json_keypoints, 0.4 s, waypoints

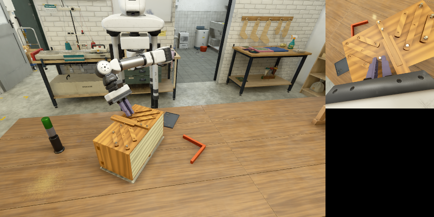R 824 -50 952, 36 44 -82, 70 -71 -7, 12. Base. Camera 1471 -6 1380, -83 14 -54, 16 99 2
{"arm": {"points": [779.9, -103.2, 1050.8, 812.5, -39.0, 953.5, 835.0, -61.7, 951.3]}, "base": [0.0, 0.0, 0.000]}

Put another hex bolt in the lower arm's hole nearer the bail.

{"arm": {"points": [777.0, -99.2, 1066.3, 809.5, -35.0, 969.0, 832.0, -57.7, 966.8]}, "base": [0.0, 0.2, 0.000]}
